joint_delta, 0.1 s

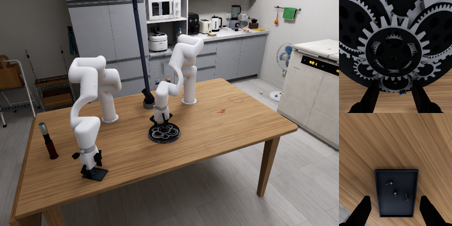R joints -12 33 -6 107 5 40 107, 595 -494 30, 1 0 -100, -79 62 0, 89. L joints 26 20 23 124 2 48 43, 339 -20 49, -23 2 -97, -7 -100 -1, 64. Camera 1560 -420 902, -80 30 -52, 37 93 -3

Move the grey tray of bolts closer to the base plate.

L498490502498504511499500
